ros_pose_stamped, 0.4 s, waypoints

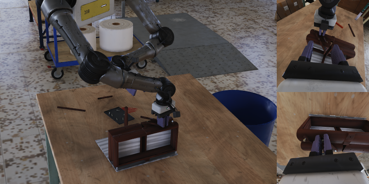R 528 -93 179, 0 0 -100, -28 -96 0, 10. L 368 -47 275, 90 -26 -36, -27 -96 0, 54. Base. Camera 1321 -1507 1174, -49 74 -46, 83 56 2
right_pose: {position: {x: 0.5277, y: -0.0932, z: 0.1792}, orientation: {x: -0.990, y: 0.140, z: 0.000, w: 0.002}}
right_gripper: {position: 0.0100}
left_pose: {position: {x: 0.3685, y: -0.0466, z: 0.2750}, orientation: {x: 0.818, y: -0.113, z: 0.559, w: 0.079}}
left_gripper: {position: 0.0541}
base: {forward: 0.0000, left: 0.0000, turn_left: 0.000}

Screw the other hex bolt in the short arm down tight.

right_pose: {position: {x: 0.5281, y: -0.0929, z: 0.1797}, orientation: {x: -0.942, y: -0.336, z: 0.000, w: 0.002}}
right_gripper: {position: 0.0000}
left_pose: {position: {x: 0.3684, y: -0.0462, z: 0.2753}, orientation: {x: 0.818, y: -0.113, z: 0.559, w: 0.079}}
